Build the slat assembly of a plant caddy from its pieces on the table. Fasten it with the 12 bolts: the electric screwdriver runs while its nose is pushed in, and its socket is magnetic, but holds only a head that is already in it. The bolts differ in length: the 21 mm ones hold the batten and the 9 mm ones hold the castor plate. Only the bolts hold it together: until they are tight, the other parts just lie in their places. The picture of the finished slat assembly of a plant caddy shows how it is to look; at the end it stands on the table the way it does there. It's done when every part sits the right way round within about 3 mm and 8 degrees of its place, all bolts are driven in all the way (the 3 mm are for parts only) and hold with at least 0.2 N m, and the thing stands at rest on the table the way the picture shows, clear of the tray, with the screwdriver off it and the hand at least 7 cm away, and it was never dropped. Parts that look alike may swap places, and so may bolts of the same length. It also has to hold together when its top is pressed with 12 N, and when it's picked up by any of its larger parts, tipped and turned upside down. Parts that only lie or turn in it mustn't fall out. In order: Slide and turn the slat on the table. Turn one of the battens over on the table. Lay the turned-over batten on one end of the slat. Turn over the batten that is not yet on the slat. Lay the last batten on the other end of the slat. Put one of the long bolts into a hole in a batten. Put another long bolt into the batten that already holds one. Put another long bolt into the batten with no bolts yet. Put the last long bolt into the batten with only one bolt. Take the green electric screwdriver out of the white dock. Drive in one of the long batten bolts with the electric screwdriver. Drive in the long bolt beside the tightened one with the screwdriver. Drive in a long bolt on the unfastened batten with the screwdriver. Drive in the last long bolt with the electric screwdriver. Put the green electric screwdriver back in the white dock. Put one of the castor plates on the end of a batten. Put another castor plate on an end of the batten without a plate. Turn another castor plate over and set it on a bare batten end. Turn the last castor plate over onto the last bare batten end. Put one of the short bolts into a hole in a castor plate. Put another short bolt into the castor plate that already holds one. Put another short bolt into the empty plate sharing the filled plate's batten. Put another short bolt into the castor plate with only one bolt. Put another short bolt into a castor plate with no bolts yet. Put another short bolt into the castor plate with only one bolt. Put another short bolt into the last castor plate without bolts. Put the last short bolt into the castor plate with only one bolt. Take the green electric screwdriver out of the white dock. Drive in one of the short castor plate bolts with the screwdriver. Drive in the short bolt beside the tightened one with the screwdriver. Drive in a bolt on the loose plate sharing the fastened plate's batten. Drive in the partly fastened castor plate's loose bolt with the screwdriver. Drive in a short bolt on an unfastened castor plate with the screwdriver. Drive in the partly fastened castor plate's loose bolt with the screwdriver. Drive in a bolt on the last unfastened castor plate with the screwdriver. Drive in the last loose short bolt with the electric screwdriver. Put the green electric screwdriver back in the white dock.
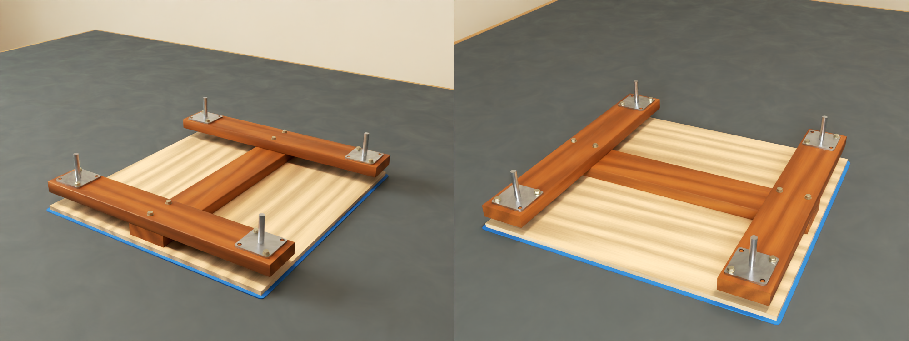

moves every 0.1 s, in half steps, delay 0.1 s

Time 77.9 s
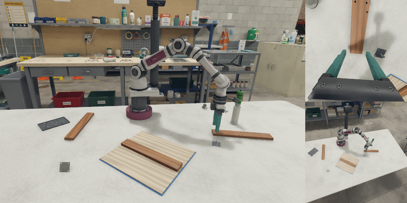C521 R587623467501600500487500401064

R500524500
R500522500500500500497
R500518500
R500512500
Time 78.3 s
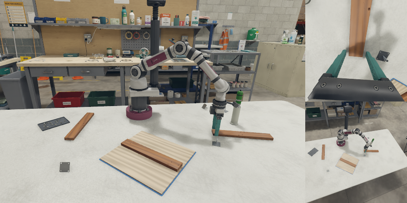C521 R587628466500600500488500401059

R500506500500500500497
hold
hold
R500500500500500500497
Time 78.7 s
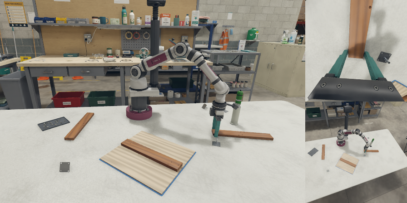C521 R587630466500600500488500401055

hold
R500500500500500500497
hold
R502500500500500500497
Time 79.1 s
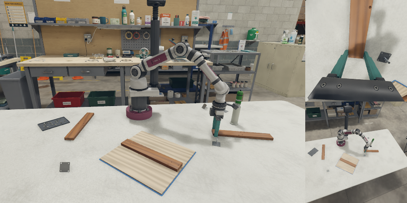C521 R587630466500600500488500401049

hold
R500500500
hold
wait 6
R502492500
